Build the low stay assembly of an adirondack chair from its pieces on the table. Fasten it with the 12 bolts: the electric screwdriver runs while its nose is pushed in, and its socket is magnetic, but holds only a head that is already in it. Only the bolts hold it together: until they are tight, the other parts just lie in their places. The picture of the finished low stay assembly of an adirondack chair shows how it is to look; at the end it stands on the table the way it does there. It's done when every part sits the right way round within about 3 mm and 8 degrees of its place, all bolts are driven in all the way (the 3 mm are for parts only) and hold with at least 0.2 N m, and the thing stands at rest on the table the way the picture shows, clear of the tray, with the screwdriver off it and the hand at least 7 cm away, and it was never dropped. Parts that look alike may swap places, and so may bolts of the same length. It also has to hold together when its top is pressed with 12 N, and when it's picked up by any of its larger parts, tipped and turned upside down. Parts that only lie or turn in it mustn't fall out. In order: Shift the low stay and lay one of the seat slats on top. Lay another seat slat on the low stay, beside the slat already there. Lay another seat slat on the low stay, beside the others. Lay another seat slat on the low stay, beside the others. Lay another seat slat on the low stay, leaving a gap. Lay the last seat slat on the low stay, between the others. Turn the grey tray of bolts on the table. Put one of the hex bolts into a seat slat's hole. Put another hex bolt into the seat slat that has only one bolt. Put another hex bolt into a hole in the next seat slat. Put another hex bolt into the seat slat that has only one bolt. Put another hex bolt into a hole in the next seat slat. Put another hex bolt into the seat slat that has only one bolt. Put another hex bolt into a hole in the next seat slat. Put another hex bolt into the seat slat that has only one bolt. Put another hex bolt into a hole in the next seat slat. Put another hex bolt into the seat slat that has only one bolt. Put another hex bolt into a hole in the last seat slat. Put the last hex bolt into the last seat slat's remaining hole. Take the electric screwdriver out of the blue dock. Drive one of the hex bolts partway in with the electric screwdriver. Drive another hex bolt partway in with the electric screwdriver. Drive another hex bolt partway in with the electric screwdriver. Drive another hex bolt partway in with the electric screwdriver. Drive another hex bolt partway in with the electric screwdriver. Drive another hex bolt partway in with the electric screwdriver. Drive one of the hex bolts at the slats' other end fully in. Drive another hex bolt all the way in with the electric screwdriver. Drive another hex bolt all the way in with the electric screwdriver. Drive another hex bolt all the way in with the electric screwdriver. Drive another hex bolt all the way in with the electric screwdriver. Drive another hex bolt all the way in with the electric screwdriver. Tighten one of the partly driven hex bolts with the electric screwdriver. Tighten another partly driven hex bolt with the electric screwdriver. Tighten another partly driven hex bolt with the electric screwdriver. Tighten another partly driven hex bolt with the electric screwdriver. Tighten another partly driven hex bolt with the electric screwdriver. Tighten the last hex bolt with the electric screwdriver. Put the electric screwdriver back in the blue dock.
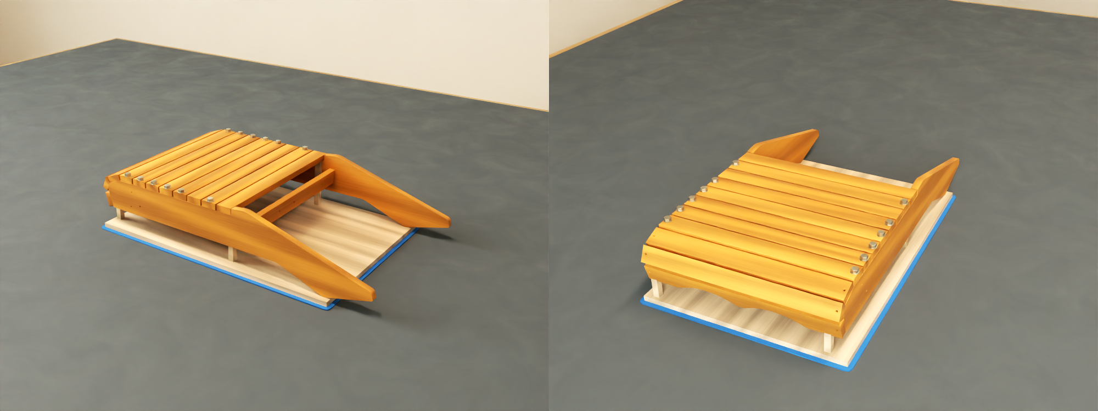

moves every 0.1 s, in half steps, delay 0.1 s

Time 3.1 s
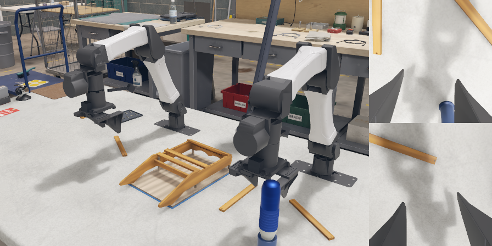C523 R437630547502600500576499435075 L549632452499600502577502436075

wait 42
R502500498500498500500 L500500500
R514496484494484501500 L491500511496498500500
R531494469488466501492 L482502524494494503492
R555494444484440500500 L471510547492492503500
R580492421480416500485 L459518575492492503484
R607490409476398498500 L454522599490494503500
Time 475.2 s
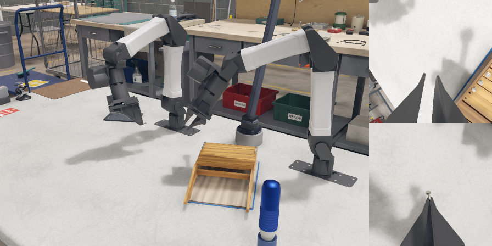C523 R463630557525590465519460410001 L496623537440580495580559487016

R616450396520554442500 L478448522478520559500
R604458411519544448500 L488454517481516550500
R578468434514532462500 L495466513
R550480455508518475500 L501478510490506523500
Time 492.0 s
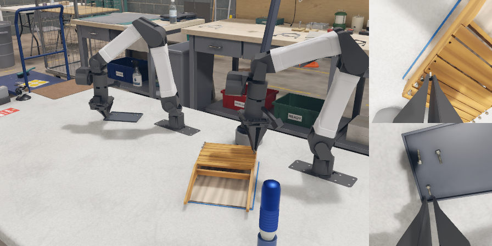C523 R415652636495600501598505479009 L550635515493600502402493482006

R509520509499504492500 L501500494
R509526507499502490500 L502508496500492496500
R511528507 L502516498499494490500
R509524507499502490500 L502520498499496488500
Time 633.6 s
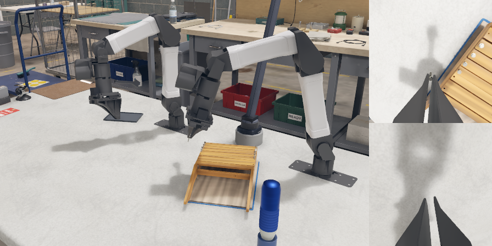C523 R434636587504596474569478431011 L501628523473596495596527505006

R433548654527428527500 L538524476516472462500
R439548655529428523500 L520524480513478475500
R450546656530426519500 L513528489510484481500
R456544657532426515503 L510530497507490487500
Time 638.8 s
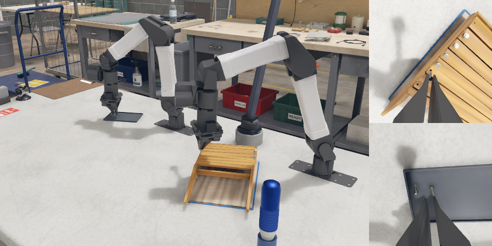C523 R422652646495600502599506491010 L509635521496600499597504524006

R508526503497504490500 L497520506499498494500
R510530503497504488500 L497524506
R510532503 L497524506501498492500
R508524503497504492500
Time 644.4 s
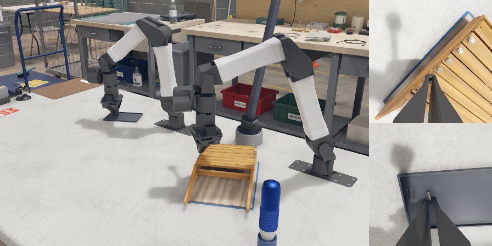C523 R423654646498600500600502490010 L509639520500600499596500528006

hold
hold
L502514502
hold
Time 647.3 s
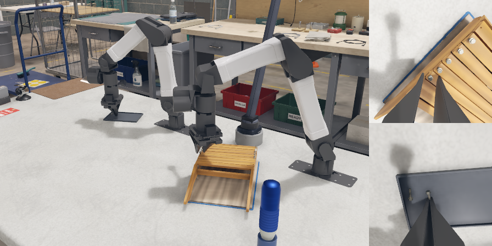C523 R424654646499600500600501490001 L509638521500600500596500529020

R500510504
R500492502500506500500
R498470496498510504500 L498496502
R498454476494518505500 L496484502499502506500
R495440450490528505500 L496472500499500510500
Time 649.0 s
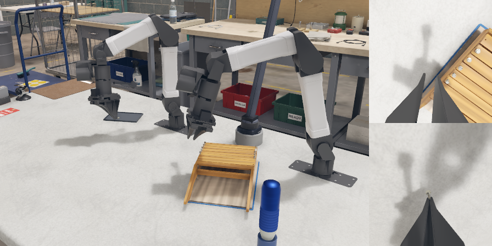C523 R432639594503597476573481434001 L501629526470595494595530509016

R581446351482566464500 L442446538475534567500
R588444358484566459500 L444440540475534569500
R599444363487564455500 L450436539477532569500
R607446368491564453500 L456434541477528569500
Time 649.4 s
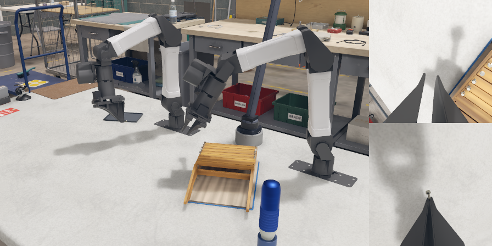C523 R443635575511594469552468421001 L496625532447584492585552491016

R620450375499564448500 L466438540477526567500
R629452382504562443500 L474440541478524565500
R632454390506562441500 L484448536482520556500
R630454396510562441500 L491458529485516548500
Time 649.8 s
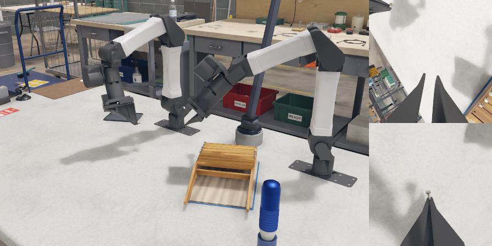C523 R458630558523591465526459412001 L494621538427568494567570477016

R631454408514560440500 L500470520489510533500
R628454419518556442500 L505482514492506521500
R618458432519548448500 L507488507
R601466447518538456500
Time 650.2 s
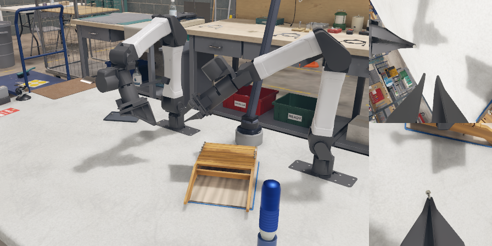C523 R476625546537586465498463407001 L494619542419558496556577470016

R575476466513524469500 L504490500497500506500
R550484481506512481500
R529490491
hold
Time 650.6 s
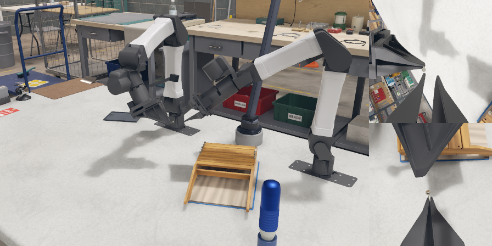C523 R486623541545583467484471406001 L494619542418557496556577470016

hold
R512494499
R512492499496500496500
hold
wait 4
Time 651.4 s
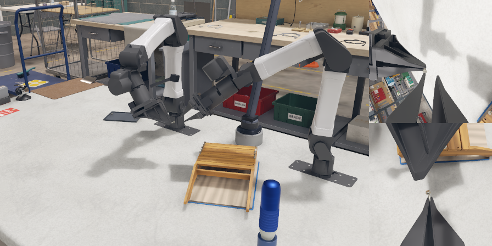C523 R486623541545583467483472406001 L494619542418557496556577470016

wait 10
L496490500498502504500
L478488498501502506500
L464488498501504506500
L457488496
L454490499
L457488496
L466486497
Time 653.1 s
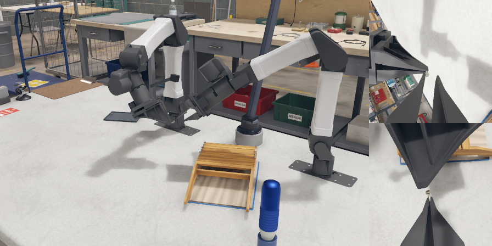C523 R486623541545583467483472406001 L491620541418558496556577470016

L468486499
L470486499
L472488499
hold
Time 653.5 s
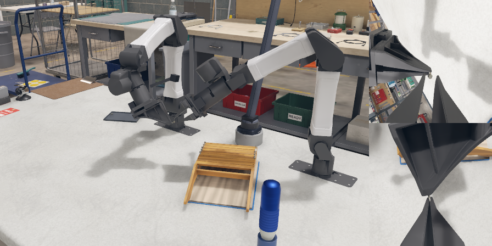C523 R486623541545583467483472406001 L489620541418557497555577469016

L478488500
hold
hold
hold
L482486500
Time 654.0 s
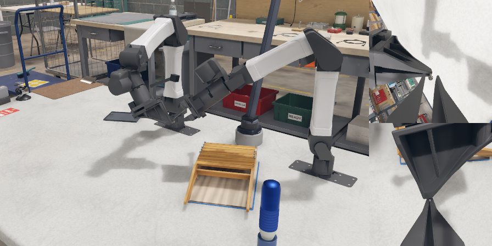C523 R486623541545583467483472406001 L488620541418557497555577469016

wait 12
L484488500501502506490
hold
hold
hold
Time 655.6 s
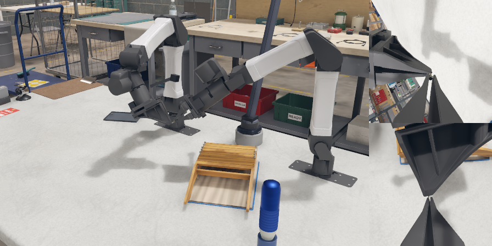C523 R487623541545583467483472406001 L488620540418557497555577469006

hold
L482486502503502506497
hold
L482486502503502506505
hold
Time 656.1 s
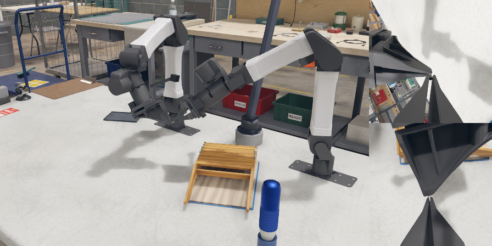C523 R486623541545583467483472406001 L488620540418557497555577469006

hold
hold
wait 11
R510494499496500496515
hold
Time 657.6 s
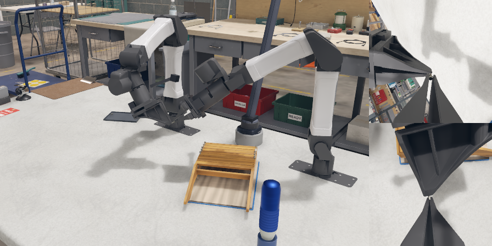C523 R486623541545583467483471406001 L488620540418557497555577469006

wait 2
L484486500501500506500
hold
R508490501
R503478506496498498500
R493468511496498500500 L484488500
R480468516500500502500
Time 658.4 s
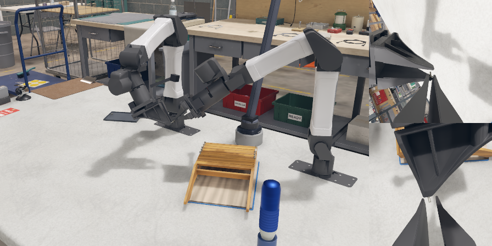C523 R486623541545583467483471406016 L488620540418557497555578469006

R460470520505504506500 L490490499500502504500
R425478518505514510500 L514500497494506497500
R398492521509526513503 L537506492483512490500
R368512524514540515500 L554500482468524483500
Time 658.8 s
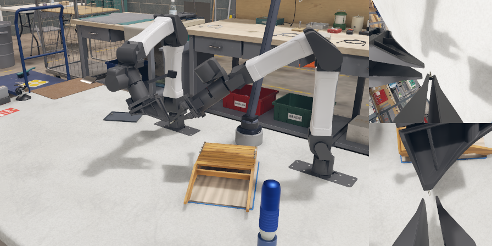C523 R481619542543583465479472406016 L488620540418557497555577468006

R348530530516550516495 L572494473453536477500
R341540540518554516500 L584490459439550470500
R340542550520554516500 L591492448428564467500
R343540558520556516500 L591492443424572464500
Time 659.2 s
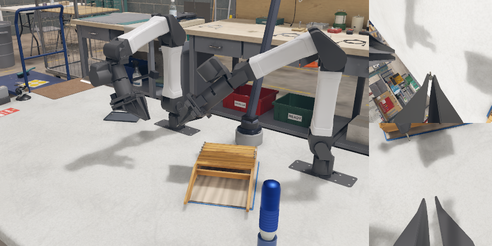C523 R462622547530587462459476412014 L496621538424564497556564448006

R346540568520556516500 L596500438424580462500
R353538577520556516500 L598504438425584459500
R360538589522556514500 L600506438429586459500
R365538598521556512503 L598502438433588459500
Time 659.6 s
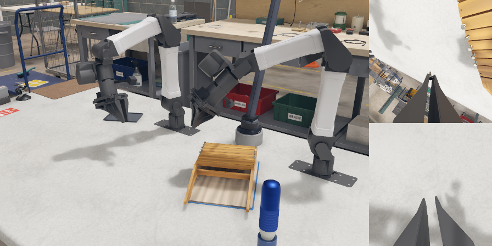C523 R445626556518591463441480422014 L504622531432573496546538419006

R372540610523556512500 L594498438438590460500
R380540621523556510496 L590494439442594462500
R388538628523556510500 L590496439446596461500
R399536637523556508500 L594506440452598459500
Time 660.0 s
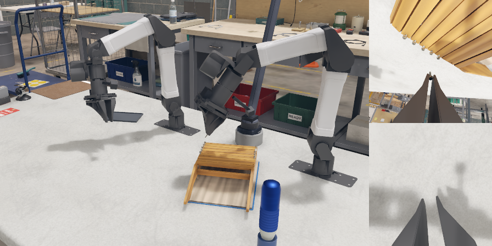C523 R429631570506595468423484438013 L516625522445584495517505402006

R410536642523554506500 L599516442455600456500
R421536651522554504500 L595516444461602456500
R431536656522554504500 L591516444465604457500
R444536657522554502500 L589518449471606455500
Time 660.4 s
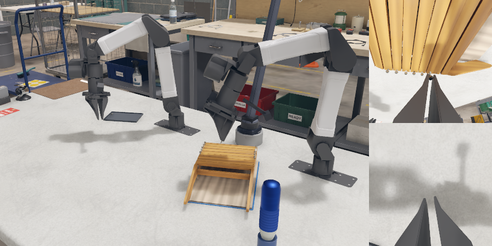C523 R417636589498597476410488459012 L526626515459591495477485404006

R458538655522554500503 L586518453475606456500
R474542655522554498500 L580516460482608458500
R488546658521554494495 L575514466486606459500
R504548658521554492500 L570514473492600463500
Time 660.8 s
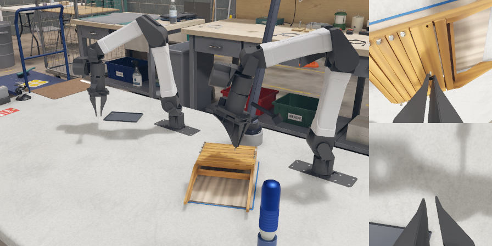C523 R412641611493599486402491482015 L536629508475597497436481426006

R516548659521554490500 L560516478497590466500
R528548652519552490500 L549520485499572474500
R537548643517550488500 L535520490502552482500
R541546626513544489500 L520518496501532492500
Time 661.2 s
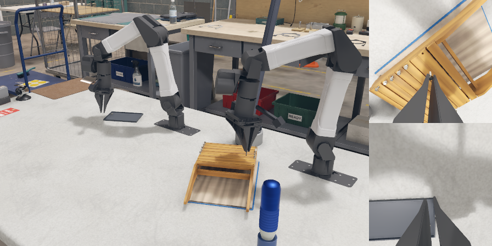C523 R413645633493600496400493507010 L543631504490599499410490457006

R539542605511538489500 L510514497502516498500
R532536575507528491500 L508512497502506502500
R519530550 L510512495
R502522538504508498500 L511512493
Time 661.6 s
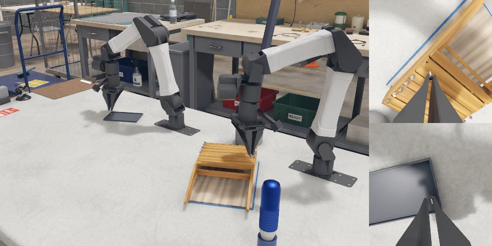C523 R417649649496600503403495526010 L546633503494600500405495469006

R490518535504500502500 L511510493
R485516532 L510508495
R485512530502498504500 L508506497502500504500
hold
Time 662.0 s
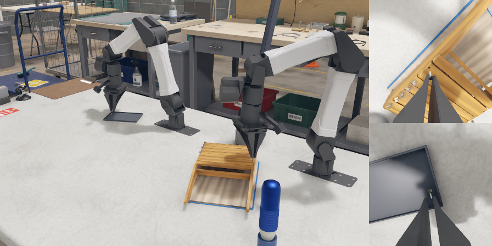C523 R418651652497600503404496528010 L547634502494600500405494468006

hold
hold
hold
R491504515502500502500
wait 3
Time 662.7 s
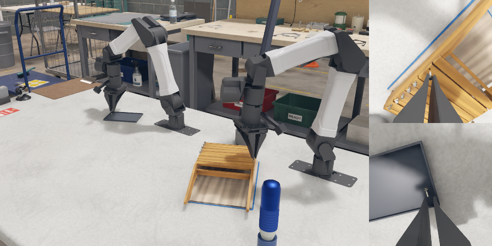C523 R418651654496600504404495528010 L548635502494600500405494468006

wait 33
R493504513502500502505
R500498500502500500500 L498502504502504502500
R510492481500502498500 L493498509500510500500
R513490471 L494498505500508500500
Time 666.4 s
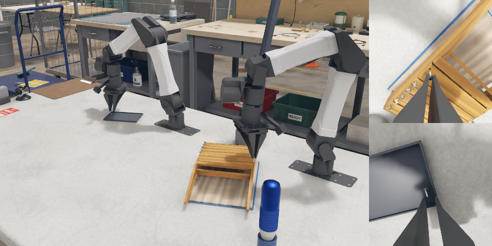C523 R417651654496600504404495528015 L548635502494600500405494468006

R515490466 L496498500500502500500
R503496474 L498498496500498500500
R483504490502502502500 L500498496
R474510501 L500504496502496498500
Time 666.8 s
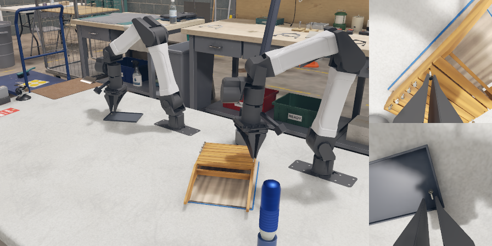C523 R419651651497600503404496528015 L547635502494600500405494469006

R476514504502502502500 L502512498501498492500
R478516504500502500500 L502518498501498490500
R482518504 L502522498501498488500
R484516502500500500500 L502520498501498490500
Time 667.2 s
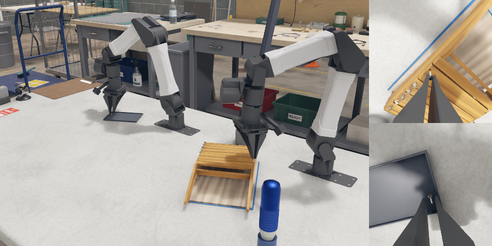C523 R417652650497600503404497528015 L548635502496600500405496469006

R484514502500500500500 L500514498501498492500
hold
hold
R486514501
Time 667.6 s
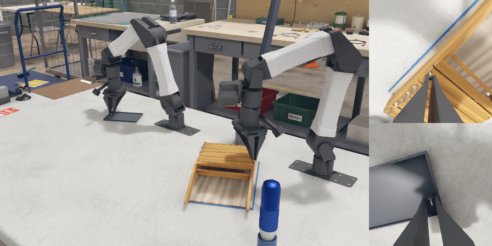C523 R417653650498600502404497528015 L548636502498600500405498469006

hold
hold
hold
hold
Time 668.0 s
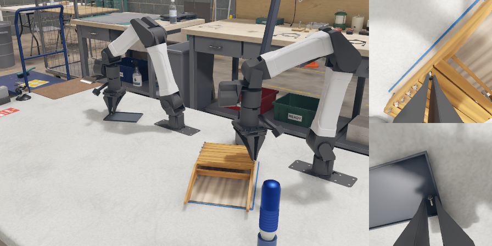C523 R417653650498600502404498528015 L548636502499600500405499469006

hold
R486514501500500500492
L500502498500498500500
L498486498501500508500
L496480498499500512500
hold
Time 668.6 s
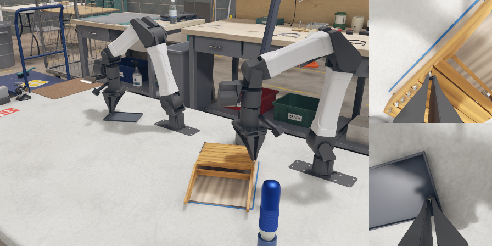C523 R417653651498600502404497528006 L548636502499600500405499469006

R490514499500500498497 L496480502
L497488508
L497494510
R490514499500500498506
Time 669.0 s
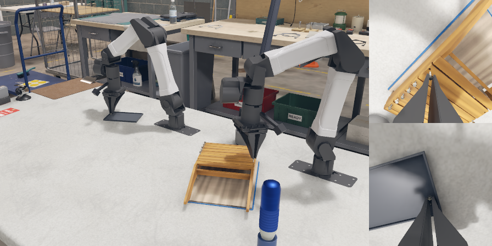C523 R417653651498600502404497528006 L547634502495600500405495469006

R492502499502500502500
R496484500505500506500
R504476502505486506500
R517478506507464505500
R521478508507454505500
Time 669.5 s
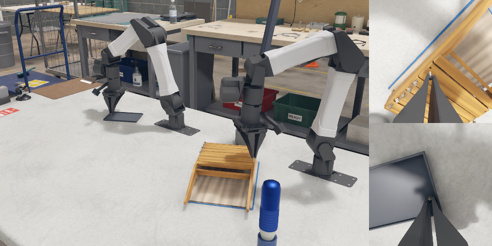C523 R417653651497600503404497528006 L547634503495600500405495469006

R521482508506456503500
R519496504502466500500
R518516502497478494500
R516522500495488492500
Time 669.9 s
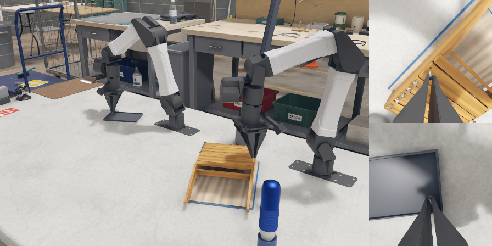C523 R419652651496600503401496512006 L547634503495600500405495469006

R514522501495494492514
R510514503497496494503
R505496506500498500500
R503486508502498504500
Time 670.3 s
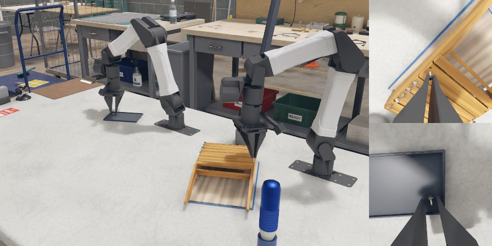C523 R420653651497600503400497507013 L547634503495600500405495469006

hold
hold
hold
R501482506505498506500
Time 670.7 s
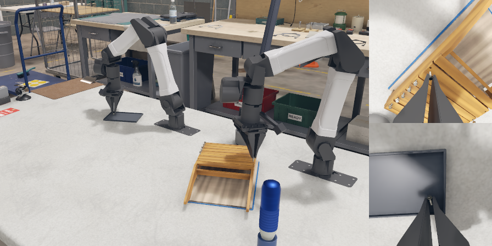C523 R420653651497600503400497507008 L547634503495600500405495469006

R499474506505498508500
R497470510507504509500
R497468514507512509500
R500472520505518510500
R502478524503522508500
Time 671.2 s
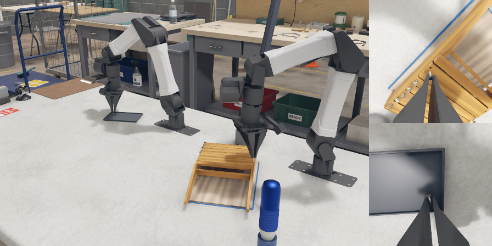C523 R419651651495600504400495507008 L547634503495600500405495469006

R504484524503522506500
R504486520
R501488514502514504500
hold
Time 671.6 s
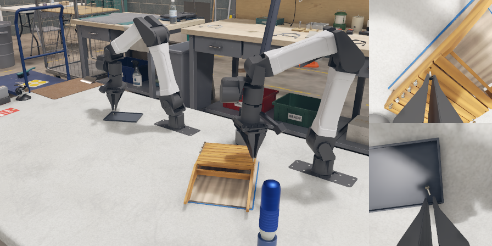C523 R420650654494600505401494515008 L547634503495600500405495469006

hold
R499488508502506504500
hold
hold
hold
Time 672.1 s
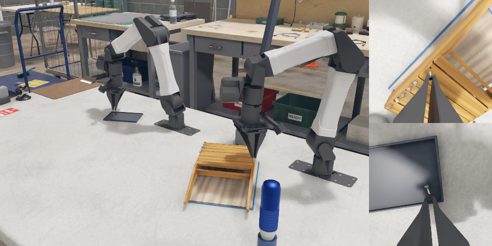C523 R420650654494600505402494516008 L547634503495600500405495469006

hold
hold
hold
hold
hold
hold
hold
hold
hold
hold
hold
hold
R501488506
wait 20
R497490506502508504500 L498496500500500502500
R492494503500516502500 L497498492500504500500
R488496499500518502500 L497498488
R487498495500512502500 L497500488
R491506493498504498500 L499504490500502498500
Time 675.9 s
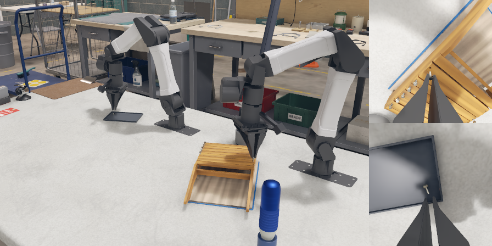C523 R419650654494600505402493520008 L547634502495600500405495470006

R499522490495500492500 L499512494499502494500
R503534488493500489500 L500518496501502490500
R505542487491500487500 L502522498501502488500
R505538487 L502522498501502488500
